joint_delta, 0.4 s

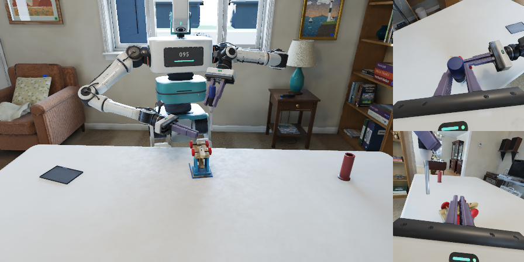R joints 38 52 -77 116 -54 -16 -74, 486 -28 160, 65 75 -14, 76 -66 0, 6. L joints 85 50 -78 134 -117 65 -134, 449 51 283, 52 -48 -71, -68 -74 0, 30. Torso joints 370. Base. Camera 1511 -280 642, -89 22 -40, 24 97 0

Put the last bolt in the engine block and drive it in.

R504471482482505483478494 L500501501500501500500470 B500500500
